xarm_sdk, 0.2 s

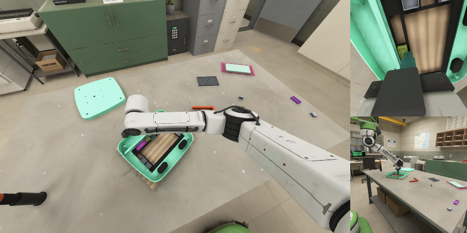R 787 196 793, -6 -6 -100, -87 -48 8, 0. Base. Head -20 56. Camera 509 171 1350, 52 -19 -83, -34 -94 0
arm.set_servo_cartesian([787.2, 195.6, 792.8, 175.2, -1.1, -60.9])
arm.set_gripper_position(0)
base.move(0.0, 0.0, 0.0)
head.move(-19.9, 56.1)

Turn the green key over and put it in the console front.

arm.set_servo_cartesian([784.9, 195.0, 790.5, 176.9, -0.4, -60.7])
arm.set_gripper_position(5)
